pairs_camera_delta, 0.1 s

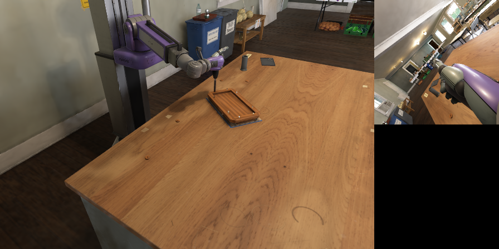R 161 -380 1341, 7 -54 84, 100 4 -6, 0, tips 64 97 79, 21 35 73, 5 34 75, -11 33 75, -28 44 78. Base. Camera 698, -2 -82 -58

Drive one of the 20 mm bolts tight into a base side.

position x=+0 y=+1 z=+1 rotation rx=+0.5 ry=+0.0 rz=+0.1 thumb thumb_x=+0 thumb_y=+0 thumb_z=+0 index index_x=+0 index_y=+1 index_z=-4 middle middle_x=+0 middle_y=+0 middle_z=-6 ring ring_x=+0 ring_y=+0 ring_z=-4 little little_x=+0 little_y=-1 little_z=-2 | base forward=+0 left=+0 turn_left=+0.0
